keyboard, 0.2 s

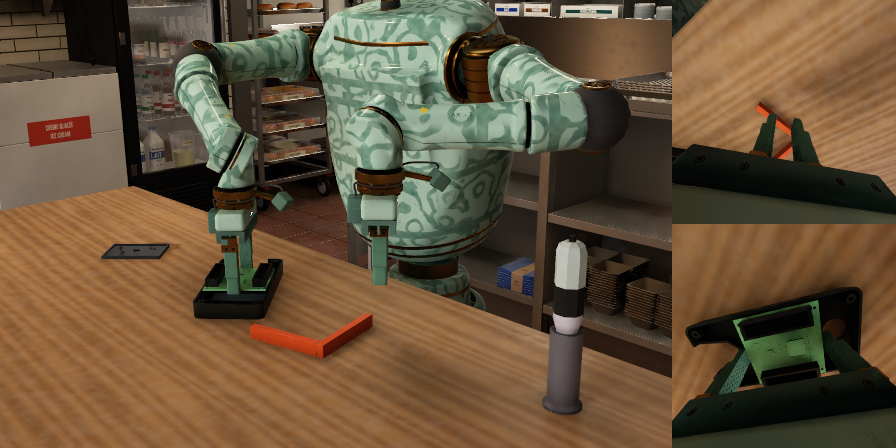R -169 468 1300, 1 100 0, -8 0 -100, 99. L 55 402 1114, 0 100 0, -8 0 -100, 22. Base. Camera 1266, -1 28 96, 100 2 0

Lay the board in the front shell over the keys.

R> f5 x10
